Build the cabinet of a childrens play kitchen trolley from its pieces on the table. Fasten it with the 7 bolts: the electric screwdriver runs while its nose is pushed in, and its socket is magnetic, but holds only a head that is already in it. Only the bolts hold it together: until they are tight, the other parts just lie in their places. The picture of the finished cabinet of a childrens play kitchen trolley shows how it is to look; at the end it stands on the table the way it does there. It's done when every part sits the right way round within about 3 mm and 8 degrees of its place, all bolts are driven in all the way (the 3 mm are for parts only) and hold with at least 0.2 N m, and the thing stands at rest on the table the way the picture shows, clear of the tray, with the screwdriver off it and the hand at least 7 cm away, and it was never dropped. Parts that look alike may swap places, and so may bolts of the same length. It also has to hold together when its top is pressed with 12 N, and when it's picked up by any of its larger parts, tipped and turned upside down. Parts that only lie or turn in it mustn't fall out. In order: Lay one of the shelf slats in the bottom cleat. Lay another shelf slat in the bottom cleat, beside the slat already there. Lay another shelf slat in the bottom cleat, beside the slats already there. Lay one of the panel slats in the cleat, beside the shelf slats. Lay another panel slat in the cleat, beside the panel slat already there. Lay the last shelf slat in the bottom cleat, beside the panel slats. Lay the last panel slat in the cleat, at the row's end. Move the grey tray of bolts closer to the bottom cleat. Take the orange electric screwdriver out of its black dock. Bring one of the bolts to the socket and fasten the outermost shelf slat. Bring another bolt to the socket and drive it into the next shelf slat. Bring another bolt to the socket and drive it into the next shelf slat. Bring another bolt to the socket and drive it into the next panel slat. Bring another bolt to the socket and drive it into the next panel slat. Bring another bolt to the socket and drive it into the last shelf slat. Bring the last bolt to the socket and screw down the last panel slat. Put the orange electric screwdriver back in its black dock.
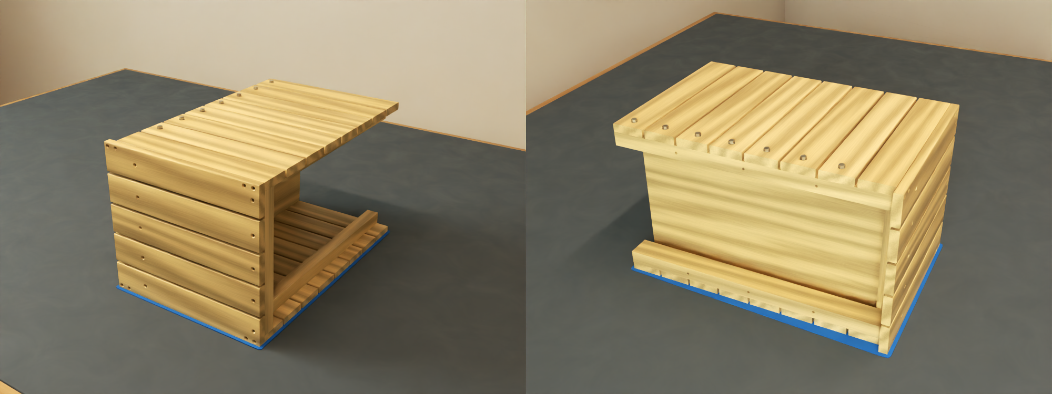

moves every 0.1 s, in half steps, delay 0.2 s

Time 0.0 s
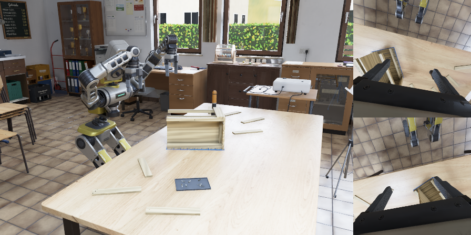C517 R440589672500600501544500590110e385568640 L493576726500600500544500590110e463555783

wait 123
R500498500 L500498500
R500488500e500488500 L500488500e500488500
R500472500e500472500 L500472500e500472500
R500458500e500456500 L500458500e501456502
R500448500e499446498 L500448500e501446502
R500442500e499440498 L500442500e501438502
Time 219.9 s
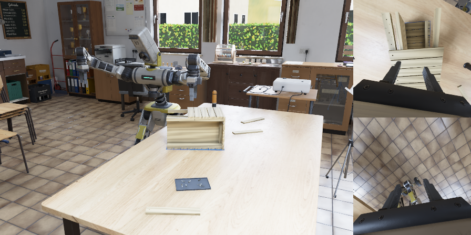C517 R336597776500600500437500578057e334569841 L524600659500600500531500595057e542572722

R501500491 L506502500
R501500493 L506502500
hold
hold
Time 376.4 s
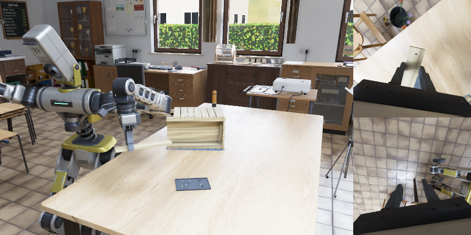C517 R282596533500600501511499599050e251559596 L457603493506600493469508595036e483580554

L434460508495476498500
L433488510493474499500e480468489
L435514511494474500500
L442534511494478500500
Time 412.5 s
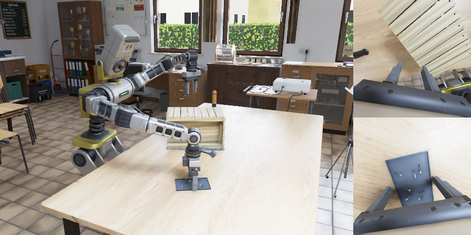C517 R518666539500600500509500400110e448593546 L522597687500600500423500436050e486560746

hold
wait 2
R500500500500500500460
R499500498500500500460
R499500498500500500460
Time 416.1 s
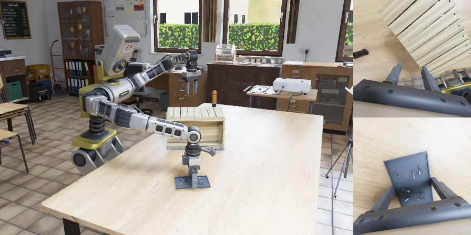C517 R517663540500600500508500400096e447591545 L522597687500600500423500436050e486560746

R471462555500514500500
R469466560502516499500
R465474562502518499500
R460484560500518500500e480482489
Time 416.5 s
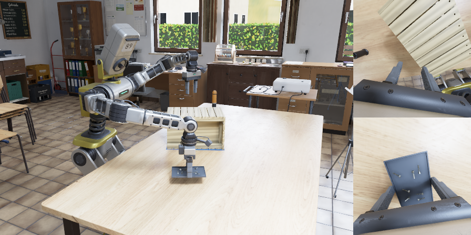C517 R513655548500600499500499400096e442585541 L522598687500600500423500436050e486559747

R455492559501518502500
R452492563501518502500
R452490561500518500500
R451490559500518500500
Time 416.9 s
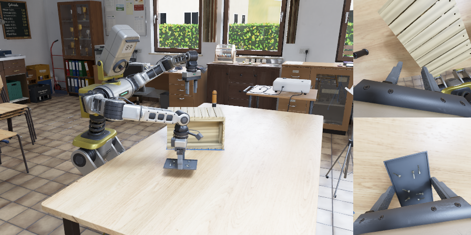C517 R504652561500600500486500401096e438581538 L522598687500600500423500436050e486561746

R449494555503520501500
R448500552503520501500e490492496
R449510549500518500500
R453522543500516500500
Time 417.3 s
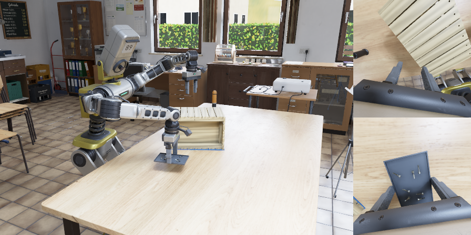C517 R493652574500600500472500404096e434580536 L522597687500600500423500436050e486560746

R457532537501514502500
R466534529501512502500
R476532521500508500500
R487528512
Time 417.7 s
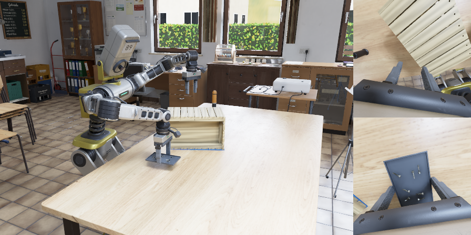C517 R483657583500600500460500408096e433581536 L522597687500600500423500436050e486560746

R493520505
R498512501
R500506500
R500502500
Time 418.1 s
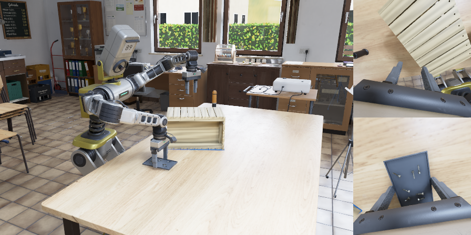C517 R480664586500600500456500410096e435584536 L522597687500600500423500436050e486560746

R500498500
hold
hold
hold
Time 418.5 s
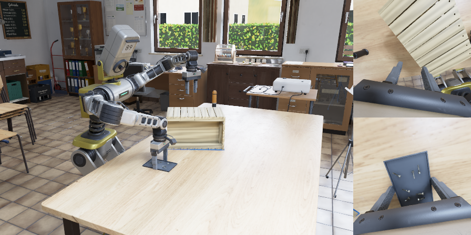C517 R480666586500600500457500410096e435585536 L522597687500600500423500436050e486560746

hold
R500500500500500500514
hold
hold
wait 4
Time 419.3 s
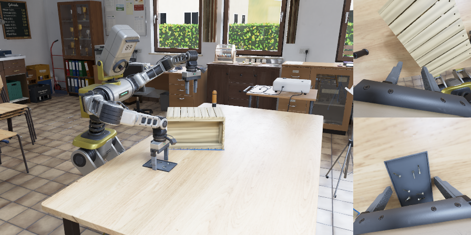C517 R480666586500600500457500410110e435585536 L522597687500600500423500436050e486560746

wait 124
R500494500 L503502507499500498500
R500488500 L505504517496500495500
R499476498e495482498 L512508534490500491500
R498466494 L519512553487498488500
R501458491 L524516568483498485500
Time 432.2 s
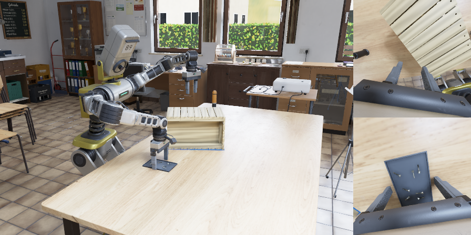C517 R480665586500600500457500410110e435585536 L523598689501600499423500436050e485561748

R505452487 L527520576482498482500
R507444486 L529520577481498480500
R507438484 L530518578479498481505
R508434482 L528518579479498481500
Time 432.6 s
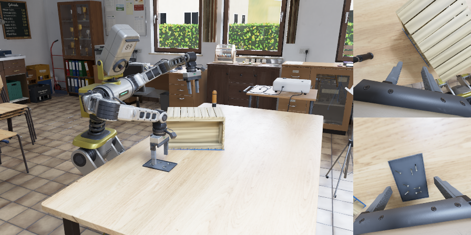C517 R480656584500600500457500410110e432580535 L527601702512598487424501435050e476569762

R509432481 L528518579480498482514
R509430479 L530518578482498482500
R507428480 L533518580481498480506
R507428480e488470503 L531516580479498481500
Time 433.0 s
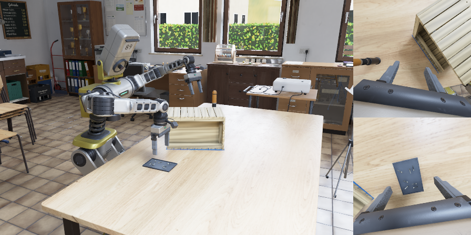C517 R482642581500600500457500410110e428575534 L534605719526592472425501434066e464580773

R507430480 L528516579479498481500
R507430480 L528516577479498481500
R508430482 L528516577479498481500
R509430481 L528516579480498482500
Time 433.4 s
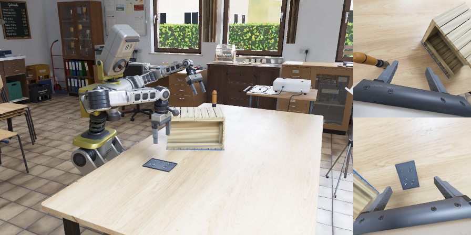C517 R483627576500600500457500410110e425570534 L541609737539582459426502432072e454587778

R509432479 L527516582480498482500e488514503
R507438480e497476508 L526514584479498481500
R506442482 L528514584479500481500
R505448487 L530518568482500483500
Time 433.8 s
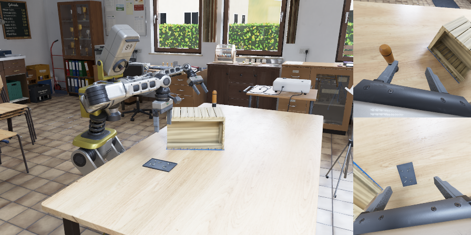C517 R485611572500600500457500410110e424566535 L547612754550569448427501431072e449591779

R505458487 L533522549486498486500
R504468490 L533522528489498489500
R503476492 L529522508493500494500
R502486495 L523520493497500497500
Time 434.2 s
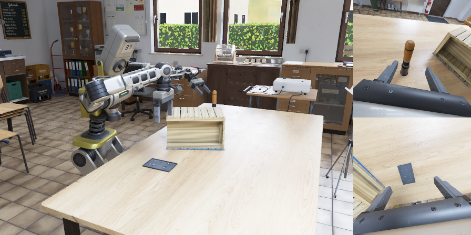C517 R486600568500600500457500410110e424561537 L553616769558554439428500431072e453589778

L517514489
L508506492
hold
L499500498
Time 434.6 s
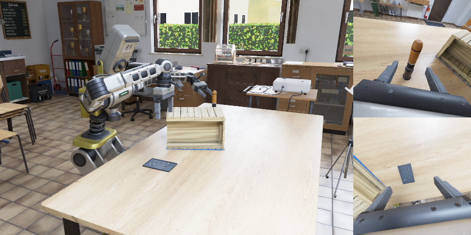C517 R487597567500600500457500410110e424560537 L558620769560550438428500431072e459588776

hold
hold
hold
hold
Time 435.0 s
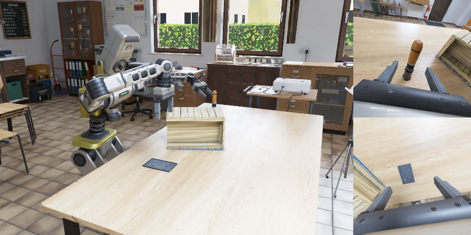C517 R487597567500600500457500410110e424560537 L558620768560550438428500431072e459588776

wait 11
L502502499500500500497
L506506493500500500507
L513510484500500500490
L522516474
L528524467500500500493
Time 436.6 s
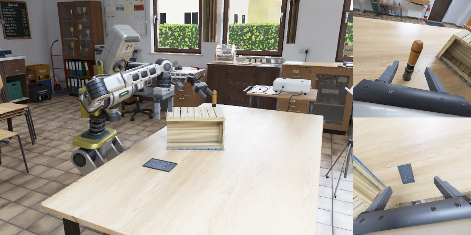C517 R487597567500600500457500410110e424560537 L559621767560550438428500430068e459588776

L531526466
L530526468500500500496
L527524472
L521520478
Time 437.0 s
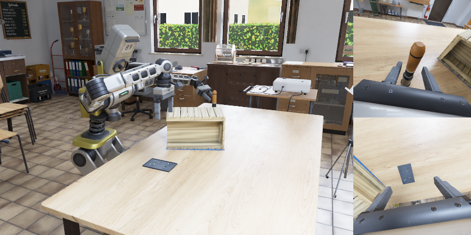C517 R487597567500600500457500410110e424560537 L565626760560550437428500431048e463588773

L514510486
L506504493
L503502497
hold
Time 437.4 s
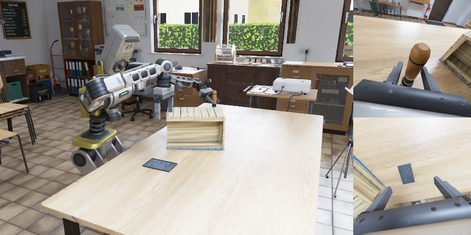C517 R487597567500600500457500410110e424560537 L569629756560550437428500431048e468588771

L500500500
hold
L500500500500500500460
L500500500500500500460
L500500500500500500467
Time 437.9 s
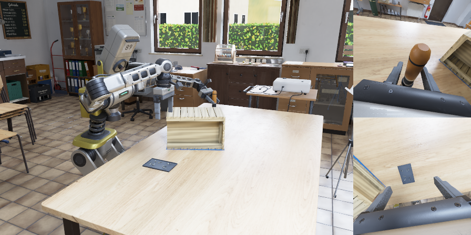C517 R487597567500600500457500410110e424560537 L569630756560550438428500431048e468588771

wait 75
R501502502500498500500 L500498500
R502506504500490500500 L500492500
R500512506500478500500 L500480500
R499518507500462500500 L500460500
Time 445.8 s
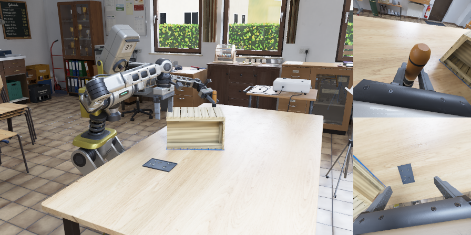C517 R487597567500600500457500410110e424560537 L569630756560550438428500431030e468588771

R497524510500450500500 L500444500
R499530513500442500500 L501432502
R500532515500438500500 L501426502
R498534516500434500500 L499424498
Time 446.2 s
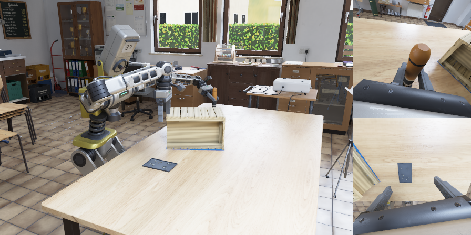C517 R487601569500600500482500402110e425562537 L569623756560550438428500431030e467587771

R498534516500432500500e503512497 L498426490
R498536516500430500500 L495430476499504498500
R501536517500430500500 L492438460497506499500
R500534515502430499500 L490448439496510500500
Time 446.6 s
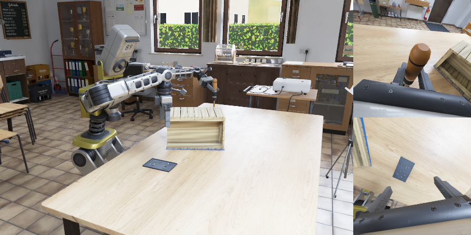C517 R487608573500600500530500405110e426566536 L569607755560550438428500431030e467584771

R497534514502432499485 L490456422494512500500
R497534514500432500500 L486458413494514500500e499486498
R498534516500430500465 L482460410494514500500
R498534516500430500500 L483462407496514500500
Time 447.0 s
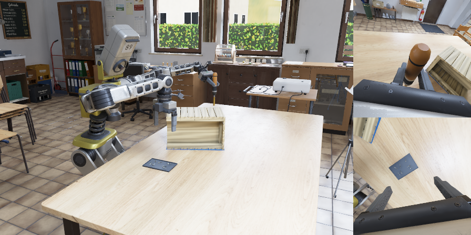C517 R486615576500600500574500433102e428570535 L567596743556548432424498436030e467582771

R498534516500432500464 L485466407496512502500
R499534518500432500500e510510503 L486462408496514502500
R499534518500430500474 L483462412498514501500
R499534518500430500500 L483460412497512499500
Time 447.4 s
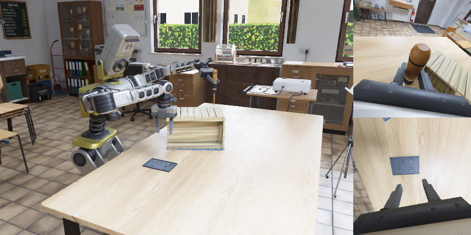C517 R486623580500600500598500478037e430574535 L564588723548546426418495443030e468579770

R501536517502430499500 L483460412497512499500e518474482
R501536517500432500500 L485462411500512500500
R501536517500432500500 L485462411500512500500
R501536517500430500500 L487464410502512499500
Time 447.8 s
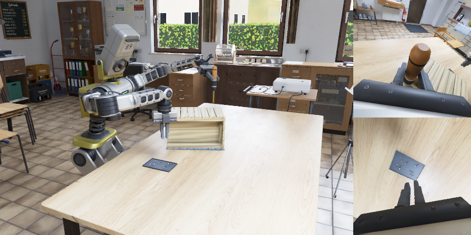C517 R486630584500600500595500530011e432577536 L561580704541545421412494452030e472575767

R500534515500430500503e510510504 L487464410502512499500
R500534515500430500500 L487464410502510499500
R498534516500430500495 L487464410502510499500
R498534516500432500500 L488464412502510499500
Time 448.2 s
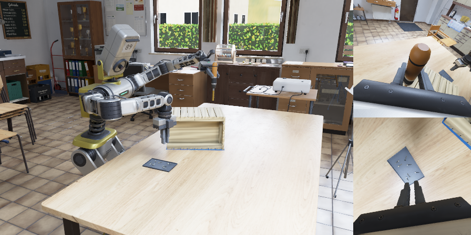C517 R486638587500600500568500574014e435580537 L558572684533546418409495460030e478568760

R497534514500432500500 L488464414501510497500e523464450
R500534515500430500500 L486464413501508497500
R500532515500432500500e511510506 L485462411504508498500
R500530515500436500500 L486462413506508498500
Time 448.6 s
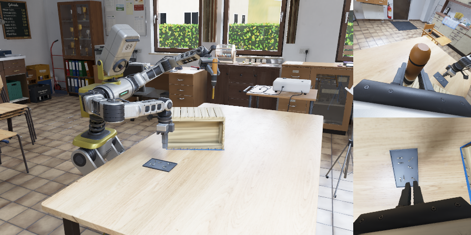C517 R486646591500600500522500597008e437584538 L555565665527548416406496467030e484561750

R500528515500440500500 L487464417503508497500
R501526513500448500500 L487468425503506497500
R501522513502456499500 L489472435503506497500
R499518509502468499500 L492478454
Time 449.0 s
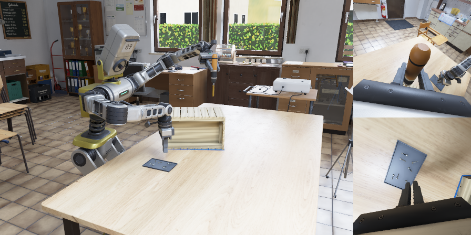C517 R486653594499600500474500597008e440587540 L552557646523550416404498473030e488554737

R500510504500480500500 L495488472500502500500
R501504502500490500500 L498494490
hold
hold
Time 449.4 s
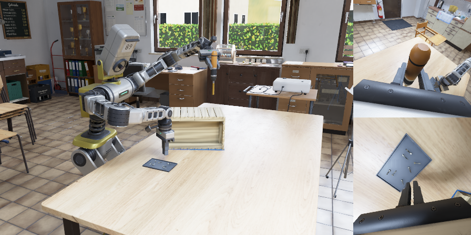C517 R486656596500600500451499587008e441589540 L550553635521551416403500476030e490551728

hold
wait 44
R496504500500498500500
R492508497500496500500
R485518491500492500500
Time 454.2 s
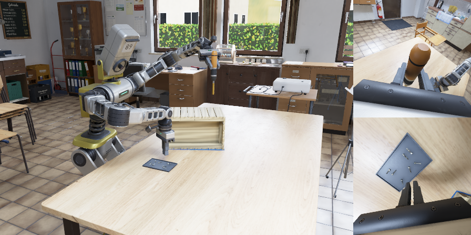C517 R486657596500600500449499586008e441589540 L550553635521551416403500476030e490551727

R479526487500488500500
R479530487500488500500
R483530490500492500500
R489526494498496501500
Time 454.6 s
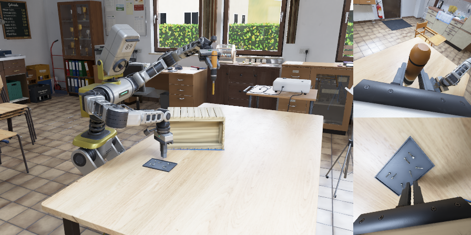C517 R483660594499600500445499583008e439590539 L550553635521551416403500476030e490551727

R496518500
R499510503500498500500
hold
hold
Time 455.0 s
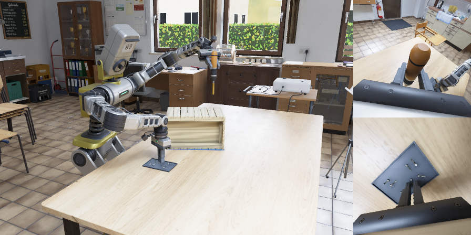C517 R481666593499600500441500581008e438593538 L550553635521551416403500476030e490551727

R500500500
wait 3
R500500500500500500492
hold
hold
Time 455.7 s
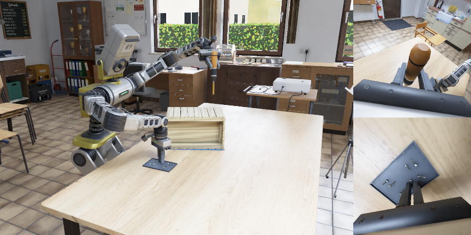C517 R480666593499600500441500581008e438593538 L550553635521551416403500476030e490551727

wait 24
R498498501
R498492501
R503484501501504497500
R509472507505512496500
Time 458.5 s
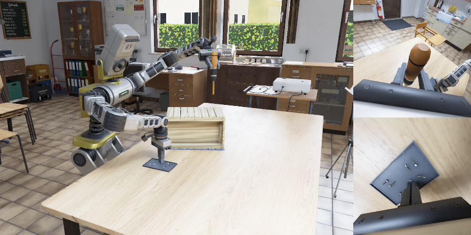C517 R480666593499600500441500581002e438593538 L550553635521551416403500476030e490551727

R519462516510522492500
R531454524518538486500e494484496
R543450532525554481500
R552448537534564482500
